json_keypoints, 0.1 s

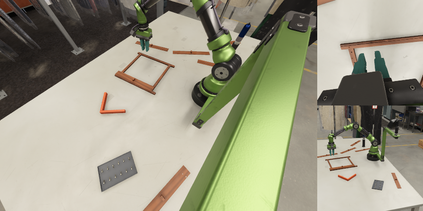R 508 -59 72, -1 1 -100, -98 -20 1, 22. Camera 19 448 528, 28 -38 -88, -80 -59 0
{"arm": {"points": [508.5, -60.2, 192.0, 528.0, -54.9, 71.9, 487.2, -63.0, 72.1]}}

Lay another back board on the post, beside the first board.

{"arm": {"points": [527.1, -107.2, 189.0, 547.1, -102.3, 69.0, 506.5, -111.2, 69.0]}}
